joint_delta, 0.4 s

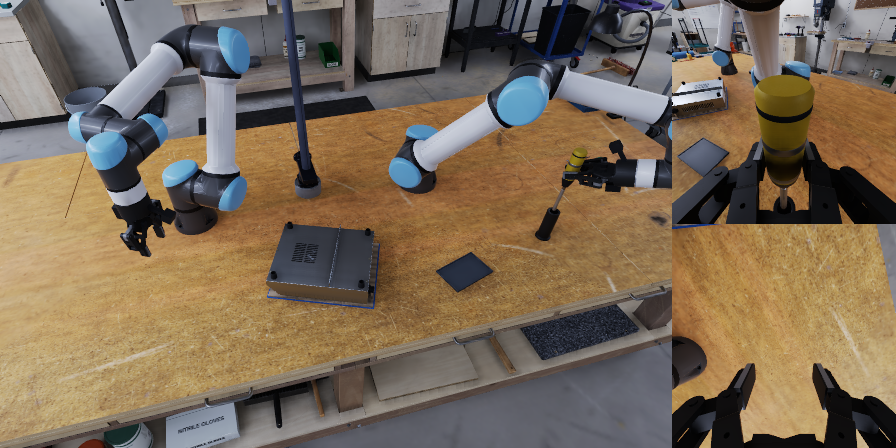R joints -32 -23 122 99 89 -95, 406 -472 253, 0 2 -100, 89 -45 0, 62. L joints -50 42 53 24 95 -2, 453 715 269, -68 -67 -31, -70 71 0, 35. Camera 1235 -185 999, -71 17 -69, 25 97 -2

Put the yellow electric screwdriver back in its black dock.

R488496505502509488500 L500500499499500500465
